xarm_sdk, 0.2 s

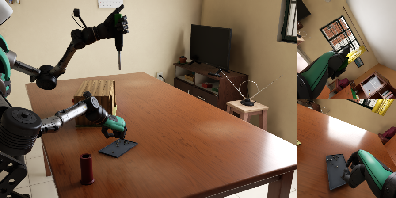R 493 -167 66, 7 33 -94, 100 -7 5, 0, tips 18 36 107, 18 57 108, 7 43 74, -10 40 66, -21 39 60. L 595 -69 519, 54 -80 25, -80 -58 -16, 0, tips 68 -94 79, 21 -38 83, 5 -29 72, -11 -30 72, -29 -44 76. Base. Camera 156 -1243 582, 39 87 -30, 91 -41 0
right.set_servo_cartesian([493.2, -167.2, 65.9, 176.7, -19.6, 87.2])
right.set_gripper_position(0)
right.move_thumb(17.6, 36.2, 106.6)
right.move_index(18.4, 57.5, 107.8)
right.move_middle(6.5, 43.2, 73.9)
right.move_ring(-9.8, 40.1, 66.0)
right.move_little(-21.1, 39.4, 59.8)
left.set_servo_cartesian([595.2, -69.0, 519.1, -31.9, -72.8, 156.8])
left.set_gripper_position(0)
left.move_thumb(67.6, -94.4, 78.5)
left.move_index(21.2, -38.1, 83.2)
left.move_middle(5.5, -29.2, 72.3)
left.move_ring(-10.6, -30.2, 71.8)
left.move_little(-28.6, -43.6, 75.7)
base.move(0.0, 0.0, 0.0)

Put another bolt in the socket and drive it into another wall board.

right.set_servo_cartesian([482.6, -179.1, 44.4, 179.5, -12.0, 90.8])
right.move_thumb(17.7, 36.3, 106.6)
right.move_index(18.3, 57.3, 107.7)
right.move_middle(5.7, 43.3, 73.8)
right.move_ring(-9.9, 40.4, 66.0)
right.move_little(-21.0, 39.4, 59.9)
left.set_servo_cartesian([593.1, -65.1, 526.3, -32.5, -73.4, 155.1])
left.move_thumb(64.0, -95.6, 79.8)
left.move_index(21.3, -37.9, 81.2)
left.move_middle(5.5, -31.0, 67.6)
left.move_ring(-10.6, -30.7, 68.5)
left.move_little(-28.7, -43.3, 74.7)
base.move(0.0, 0.1, 0.0)
